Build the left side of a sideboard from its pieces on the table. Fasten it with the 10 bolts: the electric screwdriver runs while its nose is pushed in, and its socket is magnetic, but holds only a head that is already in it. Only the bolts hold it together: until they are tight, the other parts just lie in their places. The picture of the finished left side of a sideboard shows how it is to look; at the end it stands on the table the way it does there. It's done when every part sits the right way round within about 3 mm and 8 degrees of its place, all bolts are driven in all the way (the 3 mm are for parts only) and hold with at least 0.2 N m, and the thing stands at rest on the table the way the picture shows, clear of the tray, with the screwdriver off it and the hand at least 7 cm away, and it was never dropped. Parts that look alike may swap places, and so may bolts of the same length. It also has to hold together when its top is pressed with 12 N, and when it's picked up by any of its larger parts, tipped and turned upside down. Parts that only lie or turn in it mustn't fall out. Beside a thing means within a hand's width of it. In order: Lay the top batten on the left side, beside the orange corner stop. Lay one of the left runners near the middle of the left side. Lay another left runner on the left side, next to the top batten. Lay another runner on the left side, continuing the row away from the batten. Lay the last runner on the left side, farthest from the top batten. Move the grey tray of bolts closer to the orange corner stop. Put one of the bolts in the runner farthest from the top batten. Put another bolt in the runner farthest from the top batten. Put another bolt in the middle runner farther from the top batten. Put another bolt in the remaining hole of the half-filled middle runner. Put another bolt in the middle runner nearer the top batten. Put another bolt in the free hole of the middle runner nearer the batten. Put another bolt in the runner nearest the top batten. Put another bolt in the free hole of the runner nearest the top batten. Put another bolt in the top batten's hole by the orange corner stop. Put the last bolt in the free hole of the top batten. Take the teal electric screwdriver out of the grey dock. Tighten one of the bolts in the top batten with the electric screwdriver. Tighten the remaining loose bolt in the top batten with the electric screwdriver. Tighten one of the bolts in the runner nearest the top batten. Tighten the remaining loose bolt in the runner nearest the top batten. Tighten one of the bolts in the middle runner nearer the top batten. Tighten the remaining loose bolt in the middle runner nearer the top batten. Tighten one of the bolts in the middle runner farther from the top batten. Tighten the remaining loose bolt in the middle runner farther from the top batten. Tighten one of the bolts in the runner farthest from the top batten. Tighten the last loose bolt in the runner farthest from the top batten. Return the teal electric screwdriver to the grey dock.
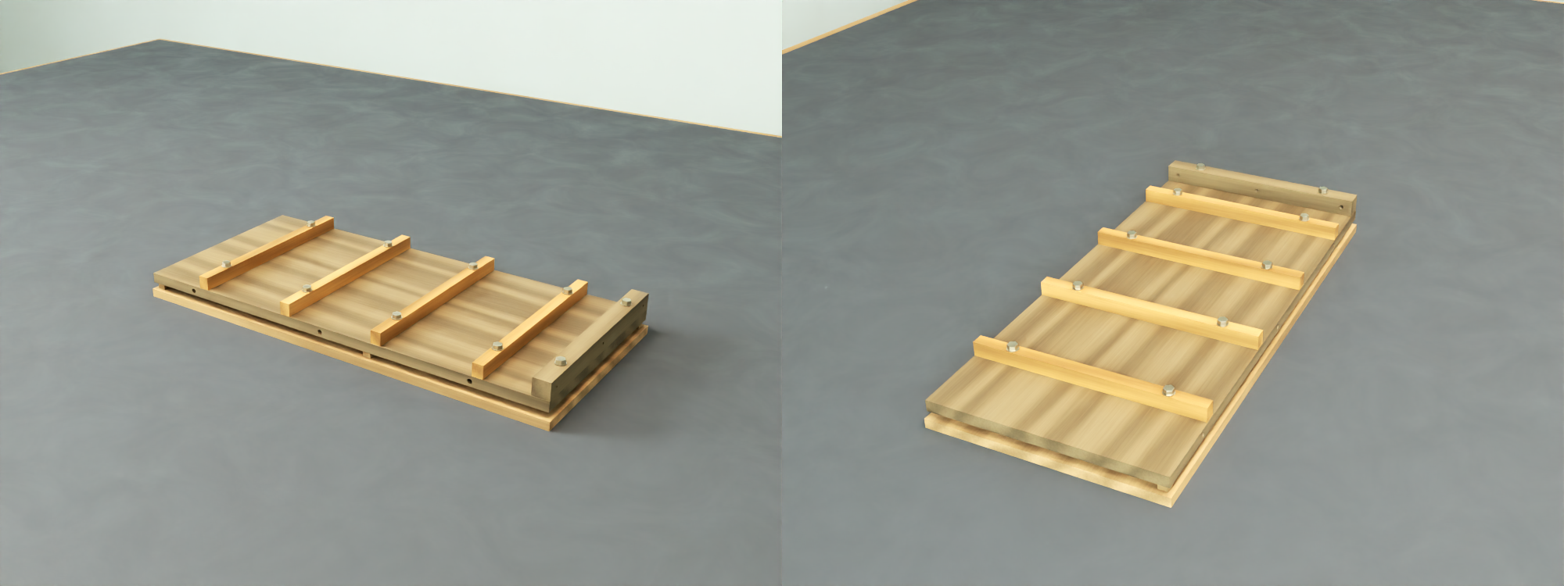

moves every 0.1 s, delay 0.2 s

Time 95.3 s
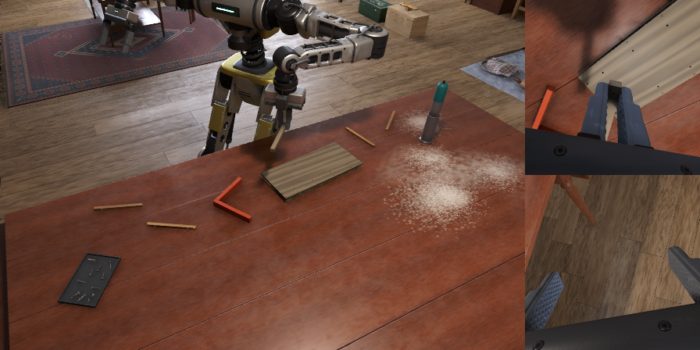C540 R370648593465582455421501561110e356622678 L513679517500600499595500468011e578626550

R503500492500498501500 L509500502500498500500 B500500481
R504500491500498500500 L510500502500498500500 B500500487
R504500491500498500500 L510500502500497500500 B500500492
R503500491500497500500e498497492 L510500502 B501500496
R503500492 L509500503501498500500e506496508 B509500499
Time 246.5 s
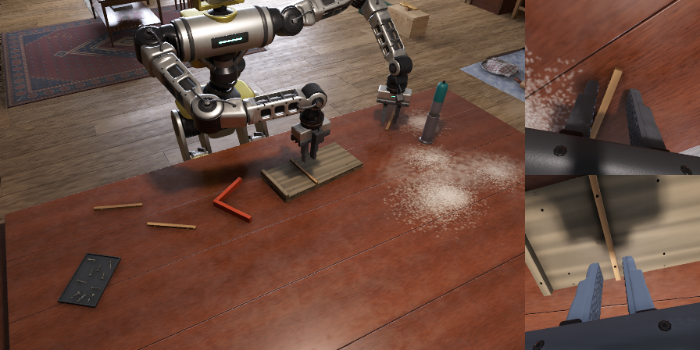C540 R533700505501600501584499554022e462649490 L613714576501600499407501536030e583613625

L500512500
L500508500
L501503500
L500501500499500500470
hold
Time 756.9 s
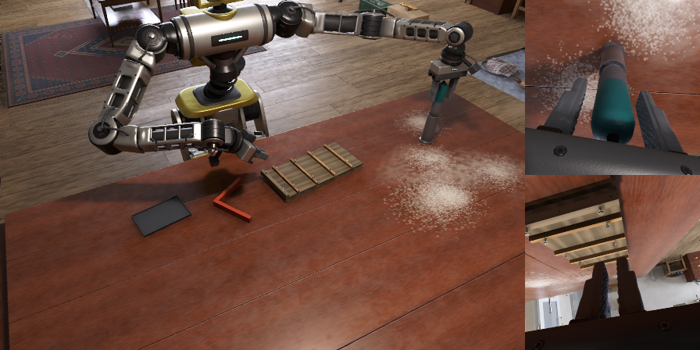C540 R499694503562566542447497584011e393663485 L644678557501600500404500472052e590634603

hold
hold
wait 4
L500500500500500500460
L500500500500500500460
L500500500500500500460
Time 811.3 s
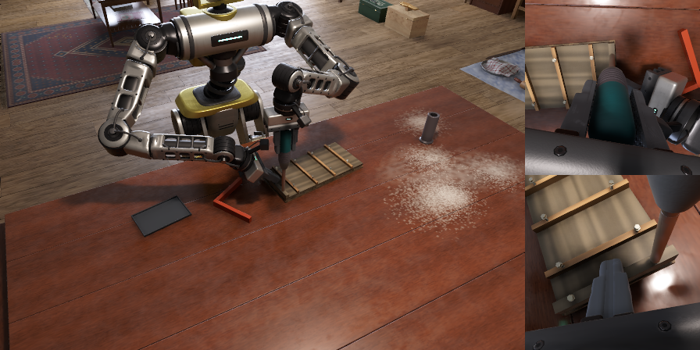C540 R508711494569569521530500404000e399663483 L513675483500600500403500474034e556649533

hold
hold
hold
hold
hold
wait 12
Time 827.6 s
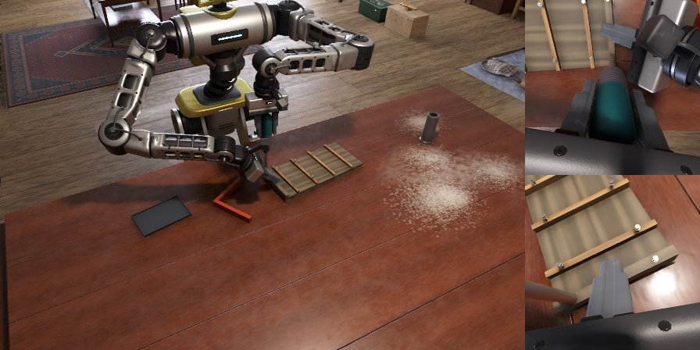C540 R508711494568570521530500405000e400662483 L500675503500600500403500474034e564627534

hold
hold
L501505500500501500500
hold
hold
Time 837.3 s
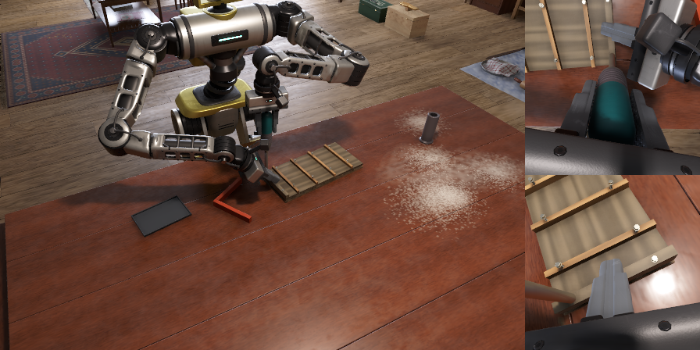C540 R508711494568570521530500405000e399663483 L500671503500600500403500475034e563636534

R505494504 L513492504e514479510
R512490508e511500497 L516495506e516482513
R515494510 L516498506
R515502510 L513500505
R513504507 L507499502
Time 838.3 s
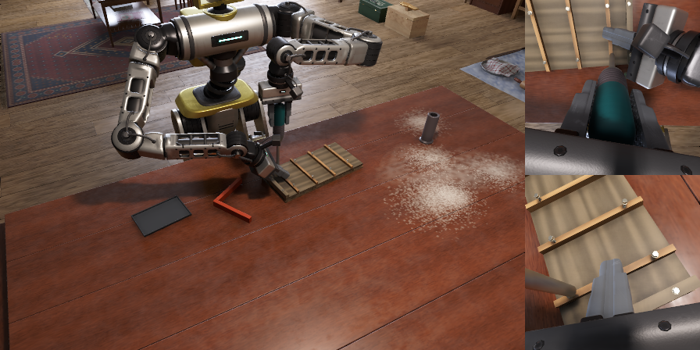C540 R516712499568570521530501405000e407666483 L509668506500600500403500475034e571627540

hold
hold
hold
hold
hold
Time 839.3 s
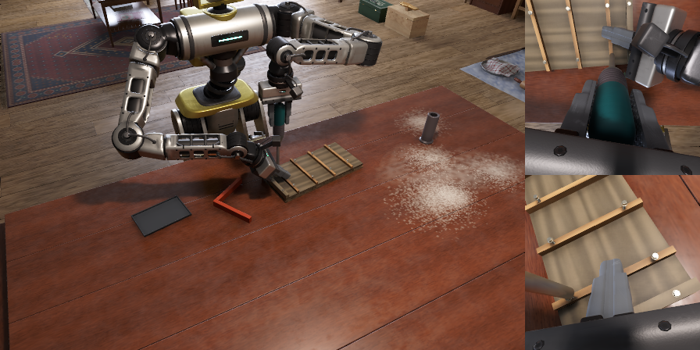C540 R517712499569570521530500405000e408666483 L509668506500600500403500475034e571627540

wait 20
L500501501
L499505504
L498508506
L498507505
hold
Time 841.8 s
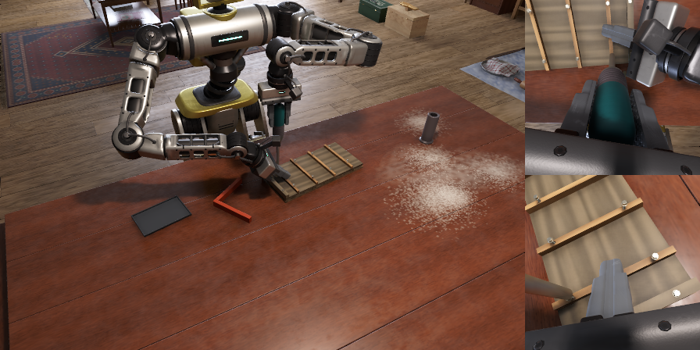C540 R517712499569570521530500405000e408666483 L509670507500600500403500475034e571628540

hold
L500499500
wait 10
L500501500
L500504500
L500506500
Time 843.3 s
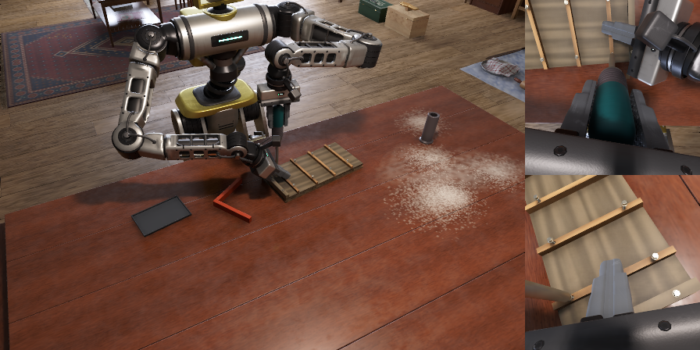C540 R517712499569570521530500405000e408666483 L508671508500600500403500475034e572629541

L501505500
L501505500
hold
hold
L500504500
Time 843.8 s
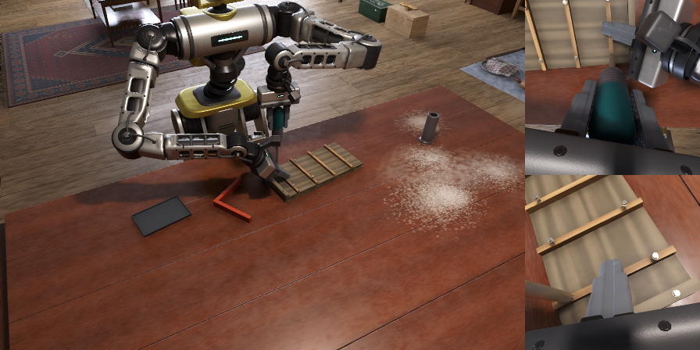C540 R517712499569570521530500405000e408666483 L508673509500600500403500475034e572630541

L500504500
L500504500
L500505500
hold
L500505500
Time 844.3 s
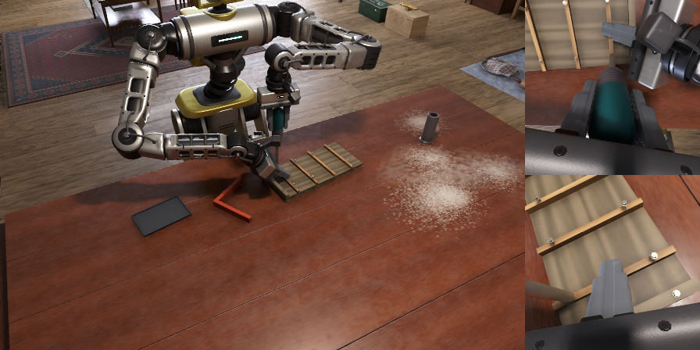C540 R517712499569570521530500405000e408666483 L508673508501600500403501475034e572630541

hold
hold
hold
L500505500
hold
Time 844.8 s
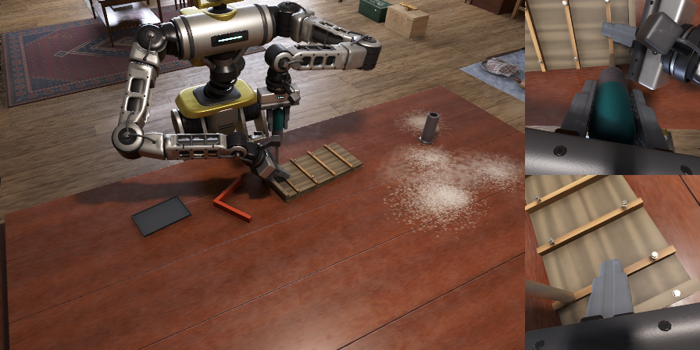C540 R517712499569570521530500405000e408666483 L508674508501600500403501475034e571630541

hold
hold
L500505500
hold
hold
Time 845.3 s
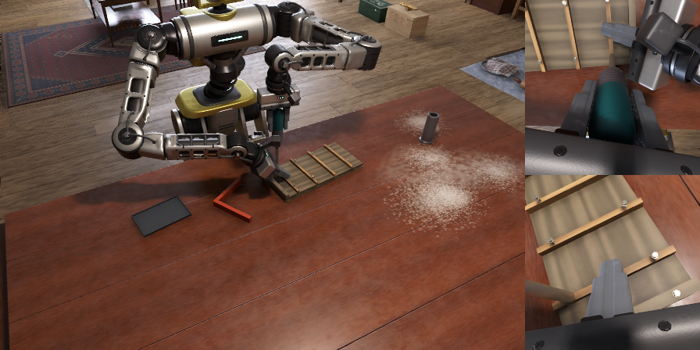C540 R517712499569570521530500405000e408666483 L508674508501600500403501475034e571630541

hold
hold
hold
L500505500
hold
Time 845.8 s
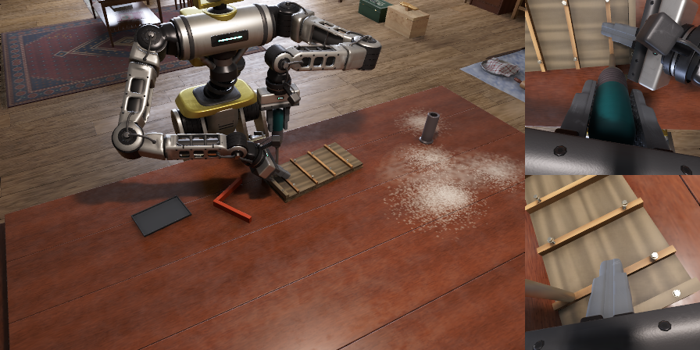C540 R517712499569570521530500405000e408666483 L508674508501600500403501475034e571631541

hold
hold
hold
hold
hold
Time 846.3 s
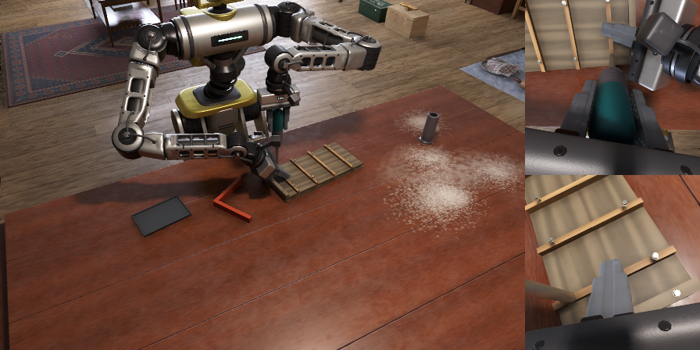C540 R517712499569570521530500405000e408666483 L508674508501600500403501475034e571631541

L501505501
hold
hold
L500505500
hold
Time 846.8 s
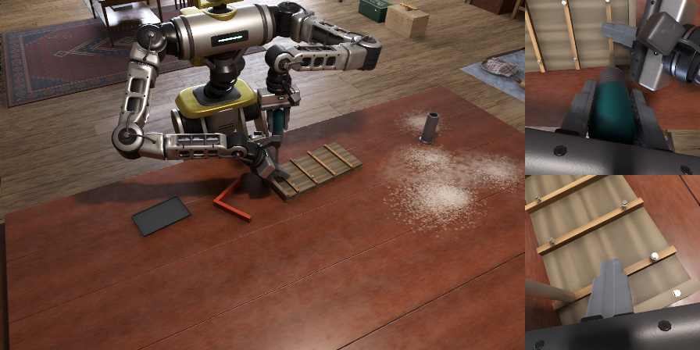C540 R517712499569570521530500405000e408666483 L508674508500600500403500475034e572631541

L500505500
hold
hold
hold
L500505500
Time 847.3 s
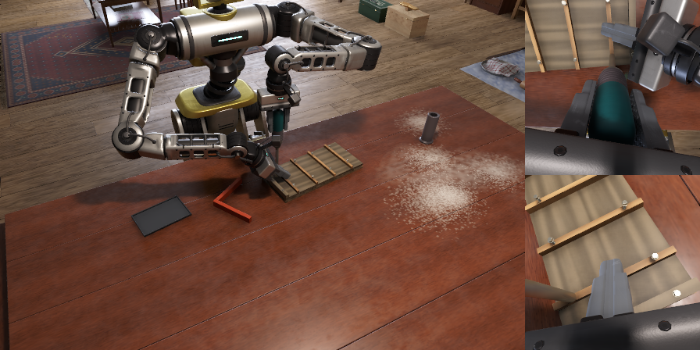C540 R517712499569570521530500405000e408666483 L508675508500600500403500475034e572631541

hold
hold
hold
L500505500
hold
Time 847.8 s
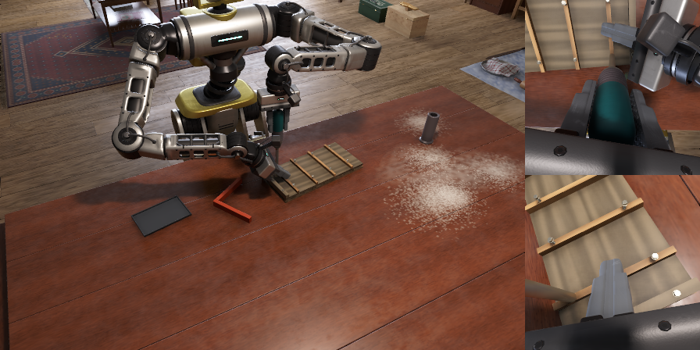C540 R517712499569570521530500405000e408666483 L508675508501600500403500475034e572631541

L500505500
hold
hold
L500505500
hold
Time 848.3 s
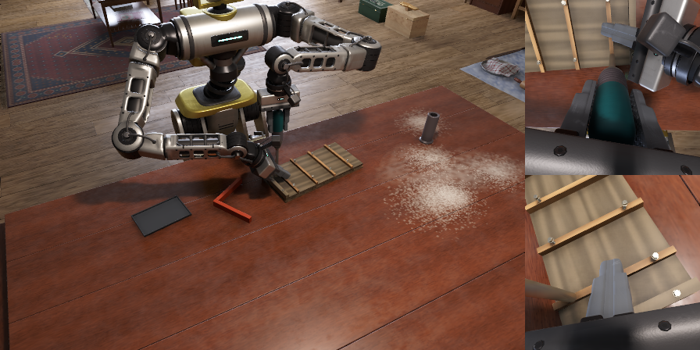C540 R517712499569570521530500405000e408666483 L508675508501600500403501475034e572631541

L500506500
hold
L500505500
hold
hold
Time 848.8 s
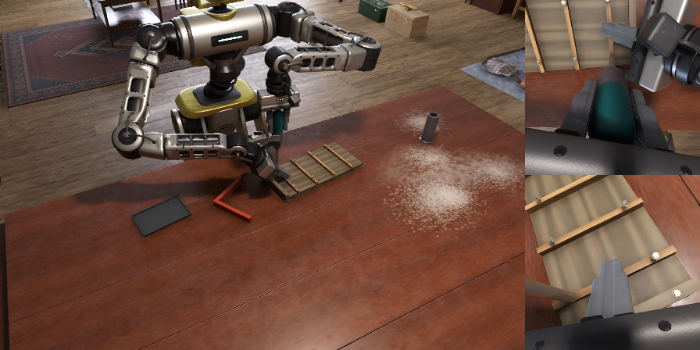C540 R517712499569570521530500405000e408666483 L508675508501600500403501475034e572631541

hold
L500505500
hold
hold
hold
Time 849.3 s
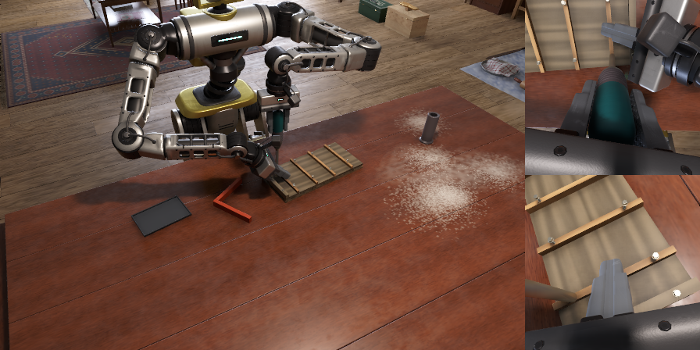C540 R517712499569570521530500405000e408666483 L508675508501600500403501475034e572631541

hold
Le486556501
hold
hold
L501505500
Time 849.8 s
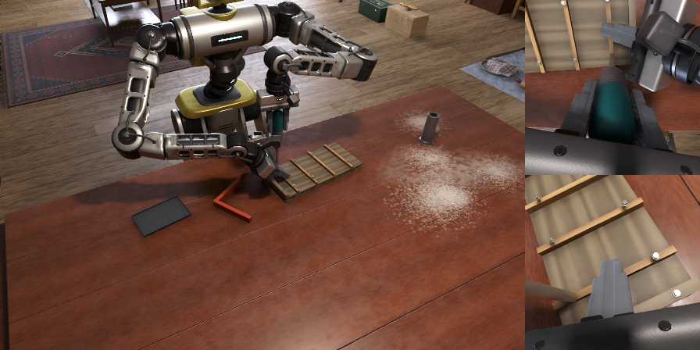C540 R517712499569570521530500405000e408666483 L508675508501600500403501475034e568644541

hold
hold
hold
hold
hold
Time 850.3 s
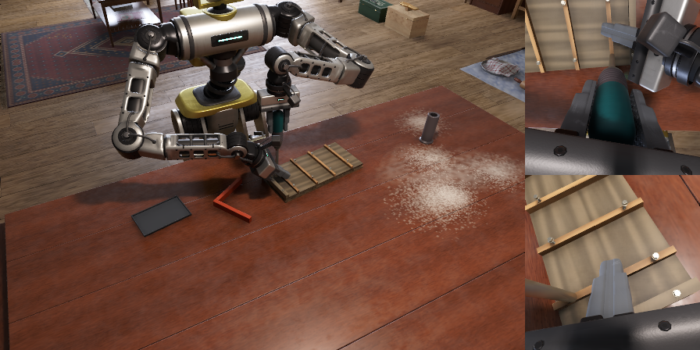C540 R517712499569570521530500405000e408666483 L508675508501600500403501475034e568645541

hold
hold
hold
hold
hold
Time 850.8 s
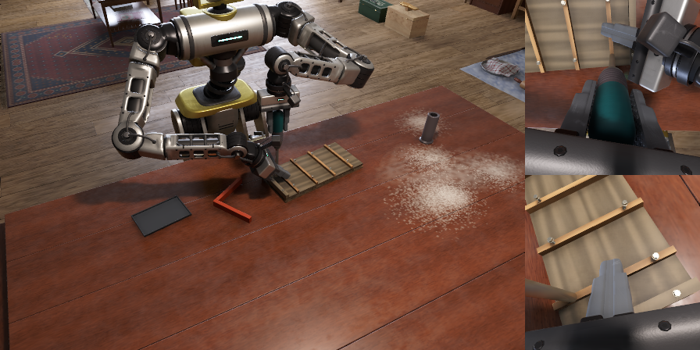C540 R517712499569570521530500405000e408666483 L508675508501600500403501475034e568645541

hold
hold
hold
hold
hold
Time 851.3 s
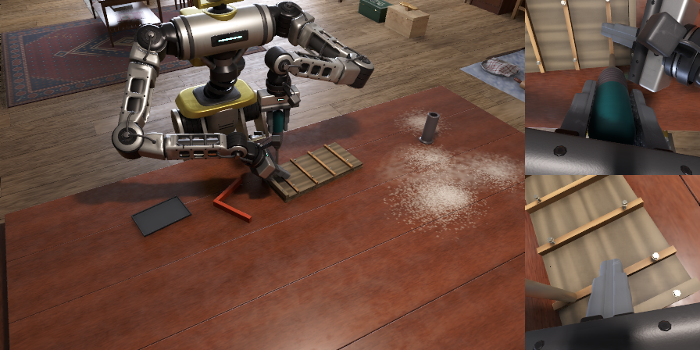C540 R517712499569570521530500405000e408666483 L508675508501600500403501475034e568645541

hold
hold
hold
hold
hold
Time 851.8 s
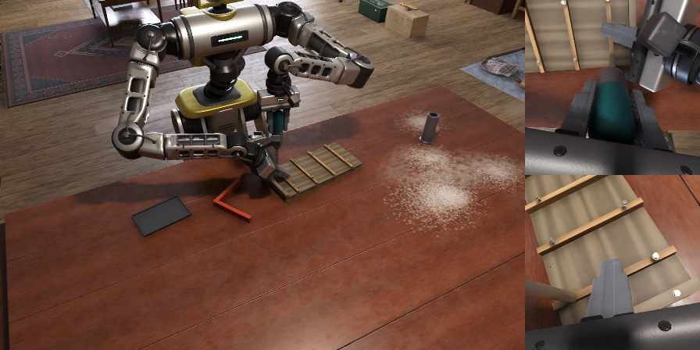C540 R517712499569570521530500405000e408666483 L508675508501600500403501475034e568645541

hold
hold
hold
hold
hold
hold
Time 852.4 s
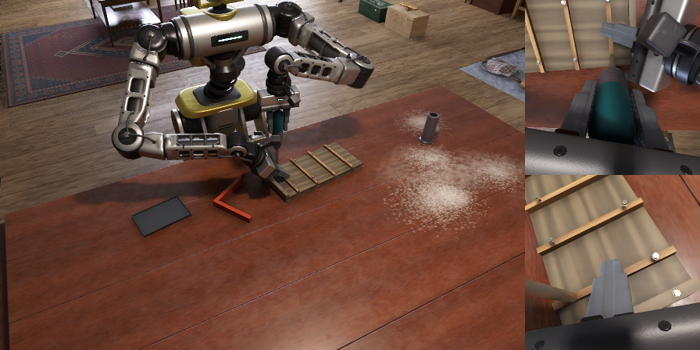C540 R517712499569570521530500405000e408666483 L508675508501600500403501475034e568645541

hold
hold
hold
hold
hold
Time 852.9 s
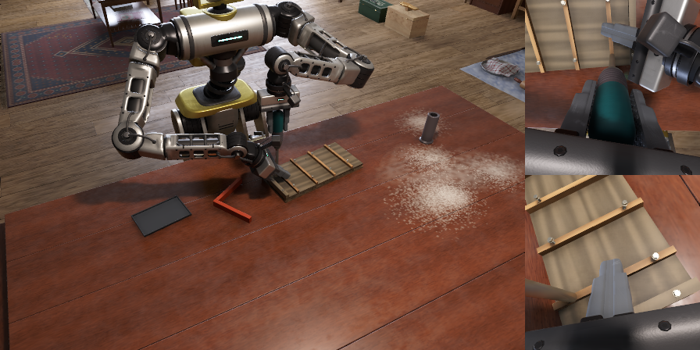C540 R517712499569570521530500405000e408666483 L508675508501600500403501475034e568645541

hold
hold
hold
hold
hold
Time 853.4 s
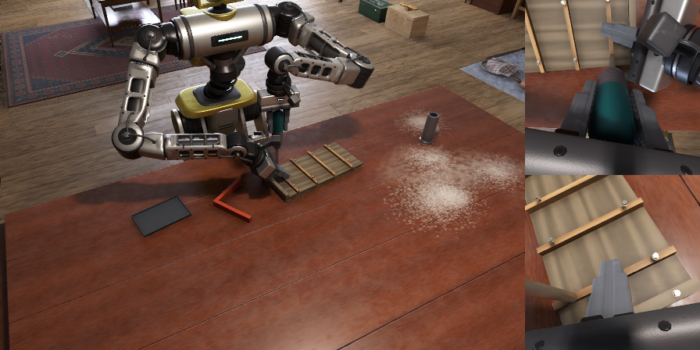C540 R517712499569570521530500405000e408666483 L508675508501600500403501475034e568645541

hold
hold
hold
hold
hold
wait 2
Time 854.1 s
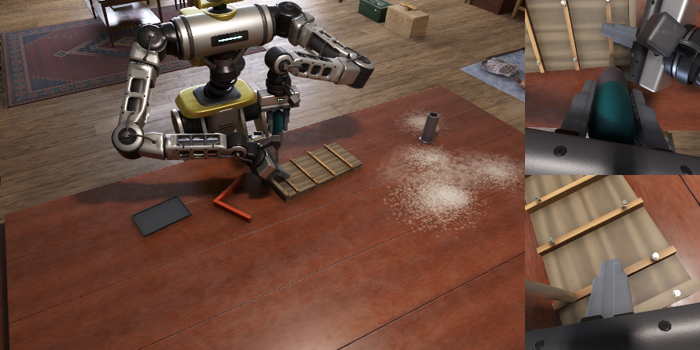C540 R517712499569570521530500405000e408666483 L508675508501600500403501475034e568645541

hold
hold
hold
hold
hold
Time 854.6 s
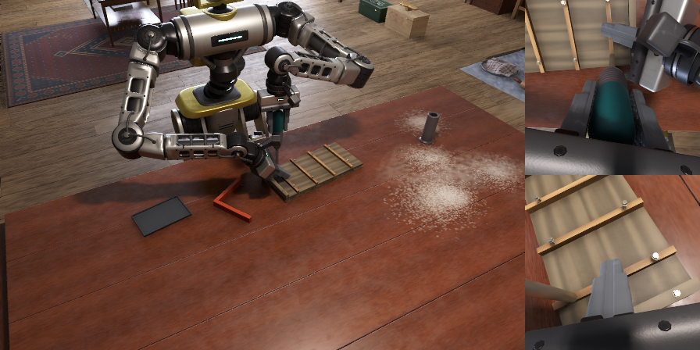C540 R517712499569570521530500405000e408666483 L508675508501600500403501475034e568645541

hold
hold
hold
hold
hold
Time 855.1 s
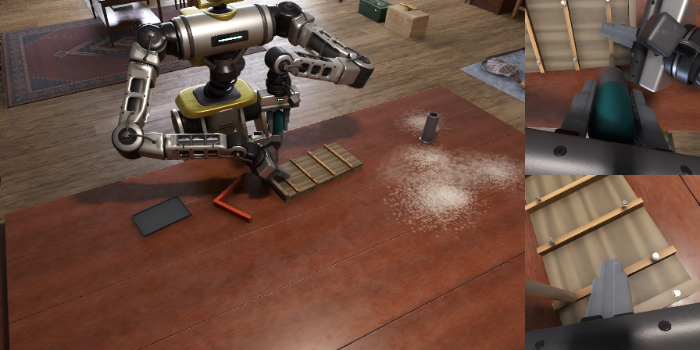C540 R517712499569570521530500405000e408666483 L508675508501600500403501475034e568645541

hold
hold
hold
hold
hold
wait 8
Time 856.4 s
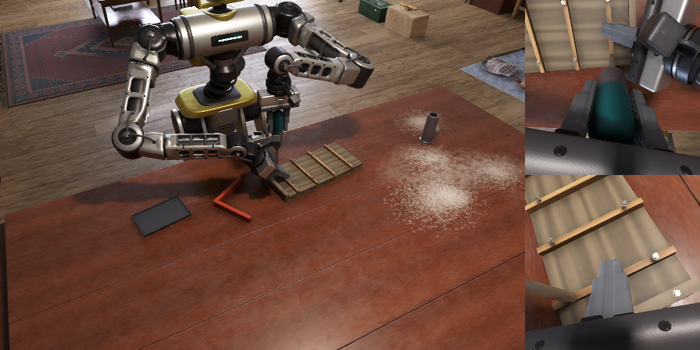C540 R517712499569570521530500405000e408666483 L508675508501600500403501475034e568645541

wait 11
L500504500
L500502501e502497501
L500499501e503492500
L500496501e504489500
L500492501e504485499
L501486500e504480498
L503483499e505476499
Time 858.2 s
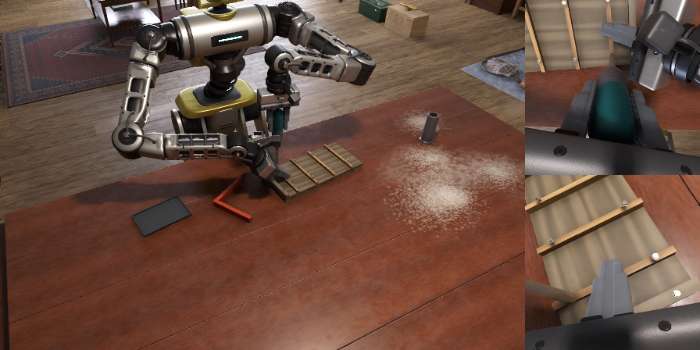C540 R517712499569570521530500405000e408666483 L508674509501600499403500475034e569640541

L508486495e508476503
L516490490e511476508
L525494485e513478512
L528497479
L525500473
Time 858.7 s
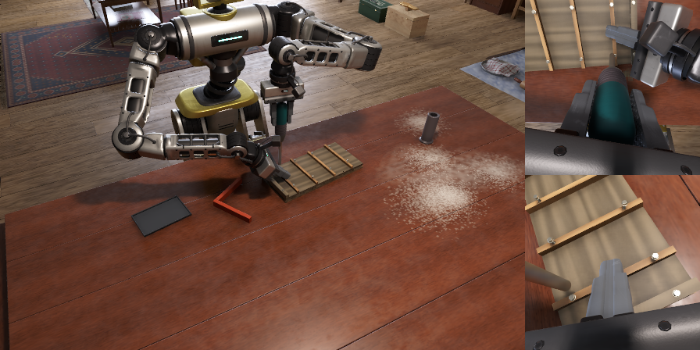C540 R517712499568570521530500405000e408666483 L513667506500600500403500475034e574627543

R498506500 L517501469
L507502468
L500501472
L498500480
L498499489
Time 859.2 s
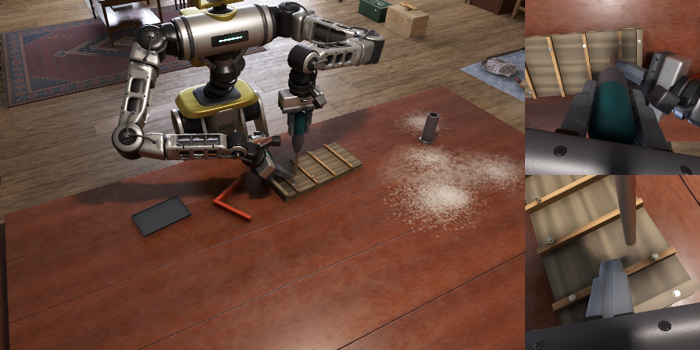C540 R517712499569570521530500405000e408666483 L522668492500600501403500475034e573627542

L499499495e498496498
hold
hold
hold
hold
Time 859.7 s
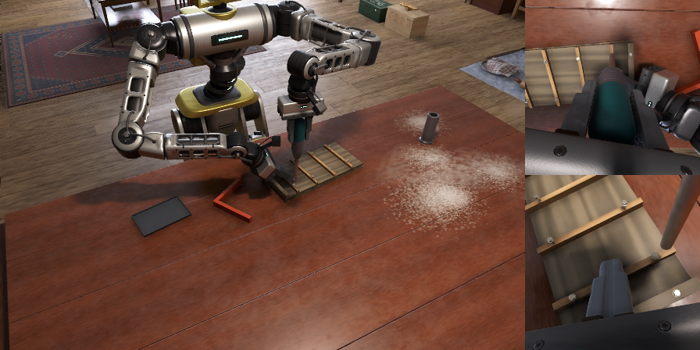C540 R517712499569570521530500405000e408666483 L522668486500600500403500475034e570626539

hold
hold
hold
hold
hold
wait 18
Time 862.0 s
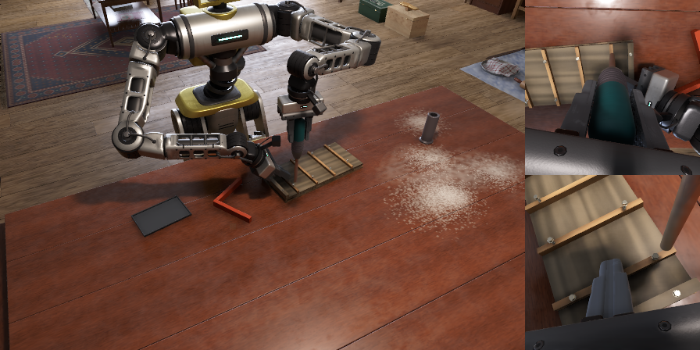C540 R517712499569570521530500405000e408666483 L522668487500600500403500475034e570626539

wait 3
L500501501
L499505503
L498509505
L498508505
hold
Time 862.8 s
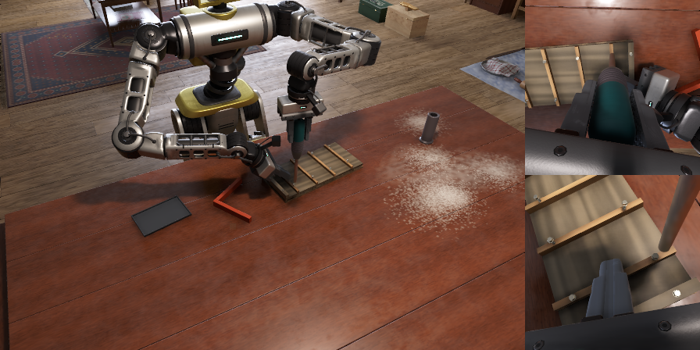C540 R517712499569570521530500405000e408666483 L521669487500600500403500475034e570626539

hold
hold
hold
hold
hold
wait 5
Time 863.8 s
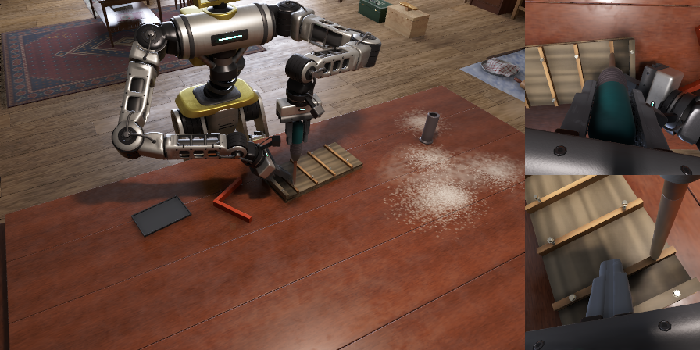C540 R517712499569570521530500405000e408666483 L521671488500600500403500475034e570628540

hold
L500500500
L500503500
L501506500
L501507499
